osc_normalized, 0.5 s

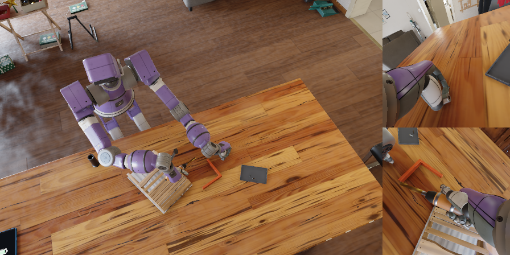R 534 36 869, -56 8 -82, 83 8 -55, 0, tips 66 96 78, 21 32 75, 5 28 62, -11 27 53. L 590 370 756, 19 7 -98, 36 -93 0, 0, tips 17 -40 106, 19 -53 108, 6 -44 74, -10 -40 66. Base. Camera 1215 -187 2397, -47 26 -84, 57 82 -7

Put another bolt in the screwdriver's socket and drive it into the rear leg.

[0.000, 0.000, 0.000, 0.000, 0.000, 0.000, 1.00, 0.000, 0.000, 0.000, 0.000, 0.000, 0.000, 0.000, 0.000, 0.000, 0.000, 0.000, 0.000, 0.001, -0.001, 0.131, 0.000, 0.000, 0.000, 1.00, 0.006, -0.020, -0.016, 0.007, 0.020, -0.013, 0.001, 0.000, -0.032, 0.000, 0.000, -0.030, 0.000, 0.000, 0.000]
